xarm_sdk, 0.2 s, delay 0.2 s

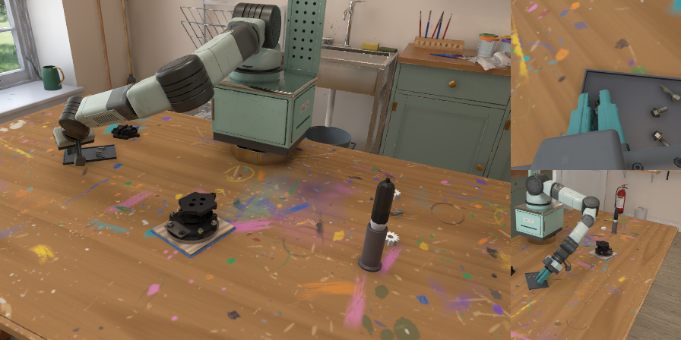R 316 -470 33, -35 -64 -69, -89 46 2, 11. Camera 1057 463 545, -80 -37 -47, -43 90 3
arm.set_servo_cartesian([315.8, -470.0, 32.6, 178.7, -46.7, -116.6])
arm.set_gripper_position(96)

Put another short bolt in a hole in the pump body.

arm.set_servo_cartesian([336.6, -425.7, 59.7, 166.4, -42.3, -101.2])
arm.set_gripper_position(0)
